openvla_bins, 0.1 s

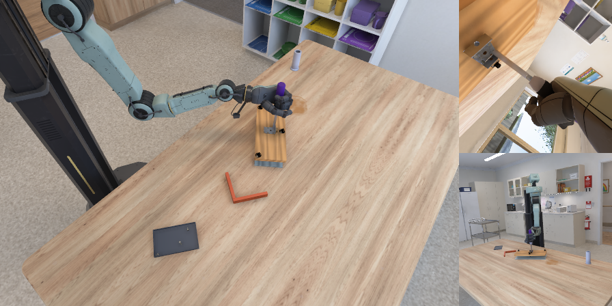R 233 -153 1078, 69 59 -41, 72 -51 48, 0, tips 44 76 123, 27 49 78, 7 48 77, -13 45 71. Base. Camera 945, 0 -63 -78

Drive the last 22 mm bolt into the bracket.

128 128 128 128 128 128 0 128 128 128 128 128 128 128 128 128 128 128 128 128 128 128
